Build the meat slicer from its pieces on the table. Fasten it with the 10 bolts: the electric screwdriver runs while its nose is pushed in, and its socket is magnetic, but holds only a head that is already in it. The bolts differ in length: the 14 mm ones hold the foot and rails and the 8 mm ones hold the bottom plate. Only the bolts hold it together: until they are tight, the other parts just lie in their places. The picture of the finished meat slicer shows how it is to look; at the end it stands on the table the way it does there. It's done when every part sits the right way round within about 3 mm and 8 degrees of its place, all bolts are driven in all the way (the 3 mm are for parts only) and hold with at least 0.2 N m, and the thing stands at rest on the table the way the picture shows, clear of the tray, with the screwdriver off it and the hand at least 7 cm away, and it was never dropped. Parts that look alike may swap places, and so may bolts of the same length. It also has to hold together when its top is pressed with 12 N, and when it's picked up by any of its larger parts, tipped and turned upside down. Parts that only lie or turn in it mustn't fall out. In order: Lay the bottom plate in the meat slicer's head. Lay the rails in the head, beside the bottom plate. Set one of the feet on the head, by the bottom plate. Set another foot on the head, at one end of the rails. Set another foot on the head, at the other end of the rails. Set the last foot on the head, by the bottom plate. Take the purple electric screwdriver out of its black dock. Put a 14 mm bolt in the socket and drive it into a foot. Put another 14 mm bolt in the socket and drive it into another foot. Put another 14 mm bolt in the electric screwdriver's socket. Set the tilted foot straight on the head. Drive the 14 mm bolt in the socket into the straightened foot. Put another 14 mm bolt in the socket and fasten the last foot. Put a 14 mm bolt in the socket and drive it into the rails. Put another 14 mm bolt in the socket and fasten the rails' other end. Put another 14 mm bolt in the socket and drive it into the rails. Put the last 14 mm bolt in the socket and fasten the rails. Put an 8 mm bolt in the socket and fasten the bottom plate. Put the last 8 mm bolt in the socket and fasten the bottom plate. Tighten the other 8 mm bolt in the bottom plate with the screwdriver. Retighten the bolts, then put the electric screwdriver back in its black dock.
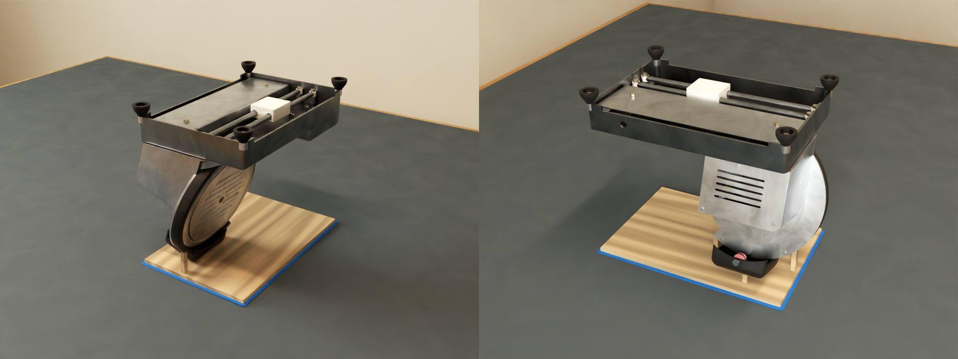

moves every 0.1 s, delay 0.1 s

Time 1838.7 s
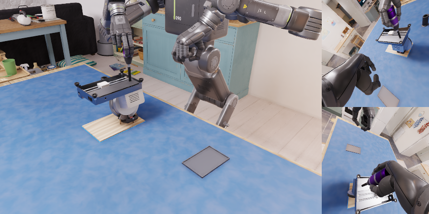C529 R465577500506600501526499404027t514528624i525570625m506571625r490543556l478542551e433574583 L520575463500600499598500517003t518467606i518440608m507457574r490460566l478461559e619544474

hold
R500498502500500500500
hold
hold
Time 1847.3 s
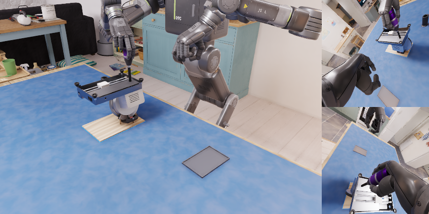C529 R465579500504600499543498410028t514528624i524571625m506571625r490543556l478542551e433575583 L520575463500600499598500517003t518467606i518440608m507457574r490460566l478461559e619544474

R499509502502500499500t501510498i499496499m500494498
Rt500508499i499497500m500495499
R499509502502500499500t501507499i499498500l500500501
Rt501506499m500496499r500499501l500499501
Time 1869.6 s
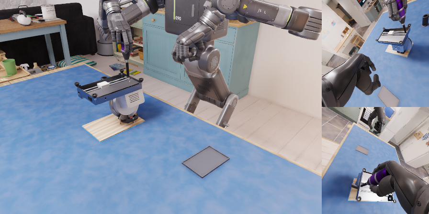C529 R462577511505600499543497410028t514528624i524571625m506571625r490543556l478541551e430576591 L520575463500600499598500517003t518467606i518440608m507457574r490460566l478461559e619544474

hold
R500499501
R500499502
R500499502
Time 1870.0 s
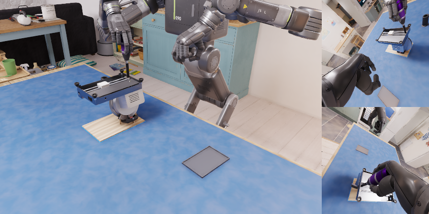C529 R462578510505600499543497410028t514528624i524571625m506571625r490543556l478541551e430576591 L520575463500600499598500517003t518467606i518440608m507457574r490460566l478461559e619544474

R500499502
R500499501
hold
R500500502
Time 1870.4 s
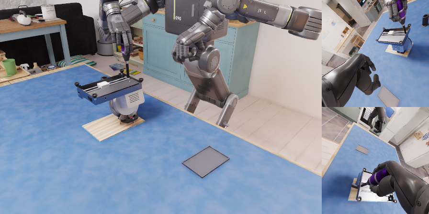C529 R462578510505600499543497410028t514528624i524571625m506571625r490543556l478541551e430576591 L520575463500600499598500517003t518467606i518440608m507457574r490460566l478461559e619544474

hold
hold
hold
Rm500481492
hold
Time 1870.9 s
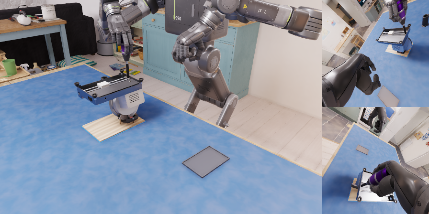C529 R462578511505600499543497410028t514528624i524571625m506571625r490543556l478541551e430577591 L520575463500600499598500517003t518467606i518440608m507457574r490460566l478461559e619544474

hold
R500499501e497497502
hold
hold
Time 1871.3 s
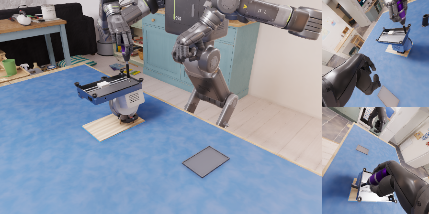C529 R462578510505600499543497410028t514528624i525571625m507571625r490543556l478541551e429576592 L520575463500600499598500517003t518467606i518440608m507457574r490460566l478461559e619544474

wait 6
Ri497486497
hold
hold
Ri497485496
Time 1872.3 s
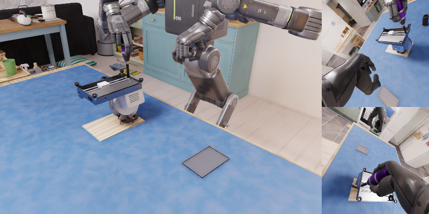C529 R462578510505600499543497410028t514528624i524571626m507571625r490543556l478541551e429576592 L520575463500600499598500517003t518467606i518440608m507457574r490460566l478461559e619544474

hold
hold
Ri498485496
hold
hold
Rm498481492
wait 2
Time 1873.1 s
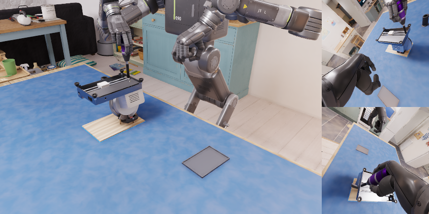C529 R462578510505600499543497410028t514528624i524571626m507571625r490543556l478541551e429576592 L520575463500600499598500517003t518467606i518440608m507457574r490460566l478461559e619544474

R501499502
R502499502499497501500
R502499502499489501500
R501499502500483500500
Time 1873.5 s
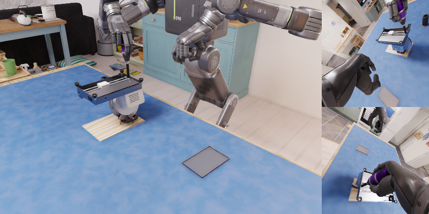C529 R462578511505600499544497410028t514528624i524571626m506571625r490543556l478541551e429576592 L520575463500600499598500517003t518467606i518440608m507457574r490460566l478461559e619544474

R500498502500480500500
R499499502500480500500
R499499502500480500500
R498498502500480500500
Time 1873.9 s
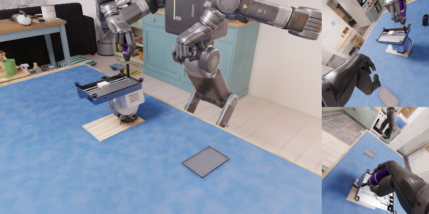C529 R462578511504600500565497424028t514528624i524571626m506571625r490543556l478541551e429574589 L520575463500600499598500517003t518467606i518440608m507457574r490460566l478461559e619544474

R498499501500480500500
R498499500500487500500
R499499500500501500500
R500498501500514500500
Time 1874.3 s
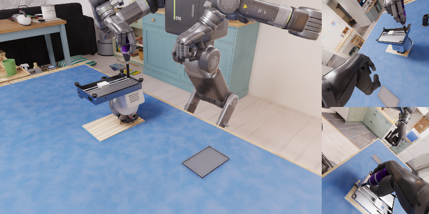C529 R462578511505600501582497443028t514528624i524571626m506571625r490543556l478541551e430572586 L520575463500600499598500518003t518467606i518440608m507457574r490460566l478461559e619544474

R501498501500520500500
R502499502500521500500
R502499502500521501500
R502498503500520501500
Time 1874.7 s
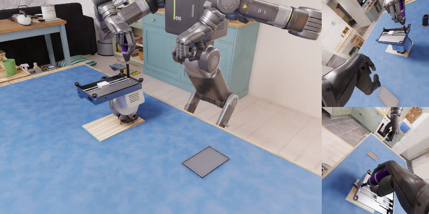C529 R462578511505600500567497426028t514528624i524571626m506571625r490543556l478541551e429574589 L520575463500600499598500517003t518467606i518440608m507457574r490460566l478461559e619544474

R501499504500520500500
R500499504499520500500
R498499503499520500500
R498499502500520500500
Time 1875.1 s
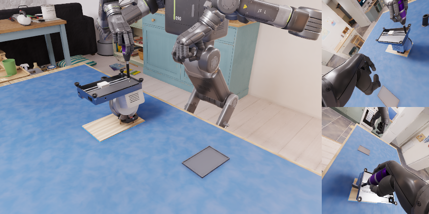C529 R462578511504600499544497410028t514528624i524571626m506571625r490543556l478541551e429576592 L520575463500600499598500517003t518467606i518440608m507457574r490460566l478461559e619544474

R499499501501520500500t503532487
R500498500500520500500
R501499500500519500500
R501498501500520501500
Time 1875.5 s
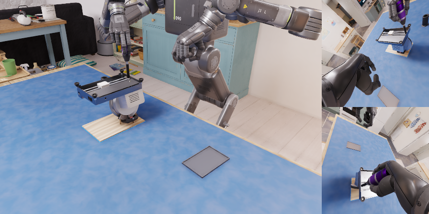C529 R462579511504600498517497402028t514528624i524571626m506571625r490543556l478541551e429577593 L520575463500600499598500517003t518467606i518440608m507457574r490460566l478461559e619544474

R502498501500520501500
R502499502500513500500
R501499502500498500500
R500499503500486500500
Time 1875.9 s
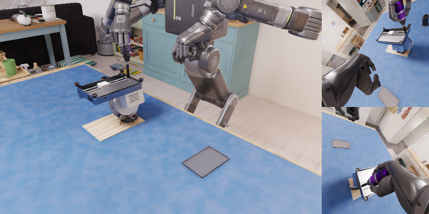C529 R462579511504600497493498400028t514528624i524571626m506571625r490543556l478541551e430577592 L520575463500600499598500517003t518467606i518440608m507457574r490460566l478461559e619544474

R499500503500481500500
R498500502500480500500
R498499501500479500500
R498499501500483500500
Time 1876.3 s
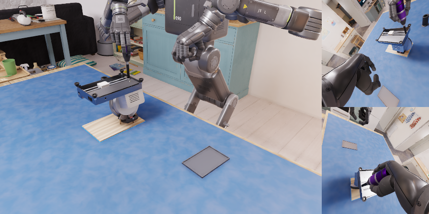C529 R462579511504600498515497401028t514528624i524571626m506571625r490543556l478541551e429576593 L520575463500600499598500517003t518467606i518440608m507457574r490460566l478461559e619544474

R499499501500491500500
R499499502500497500500
hold
hold
